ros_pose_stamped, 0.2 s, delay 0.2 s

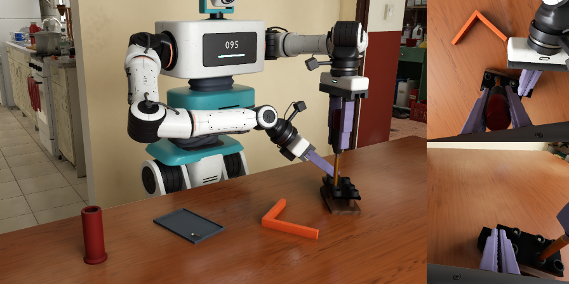R 475 102 62, 36 70 -62, 89 -46 0, 3. L 532 40 175, 1 0 -100, -97 26 -1, 32. Base. Camera 1189 -802 480, -78 55 -29, 58 82 0
right_pose: {position: {x: 0.4746, y: 0.1023, z: 0.0622}, orientation: {x: -0.768, y: -0.470, z: -0.372, w: 0.226}}
right_gripper: {position: 0.0034}
left_pose: {position: {x: 0.5325, y: 0.0404, z: 0.1745}, orientation: {x: -0.608, y: 0.794, z: -0.001, w: 0.003}}
left_gripper: {position: 0.0317}
base: {forward: 0.0000, left: 0.0000, turn_left: 0.000}

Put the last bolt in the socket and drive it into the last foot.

right_pose: {position: {x: 0.4743, y: 0.1003, z: 0.0524}, orientation: {x: -0.773, y: -0.471, z: -0.362, w: 0.222}}
right_gripper: {position: 0.0067}
left_pose: {position: {x: 0.5308, y: 0.0542, z: 0.2101}, orientation: {x: -0.608, y: 0.794, z: 0.003, w: 0.002}}
left_gripper: {position: 0.0220}
